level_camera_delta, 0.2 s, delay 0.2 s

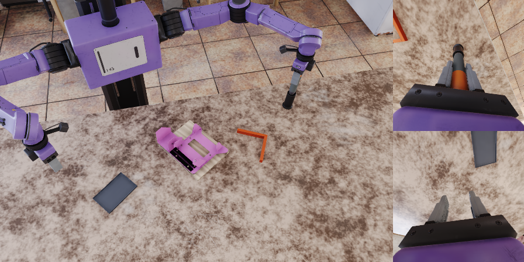R -488 949 536, 0 100 0, 73 0 -69, 50. L 423 994 965, 1 100 1, 56 -1 83, 30. Base. Camera 1932, 0 82 57, 100 0 0

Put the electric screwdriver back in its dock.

R499500500 L499505500500500500470 B500500500
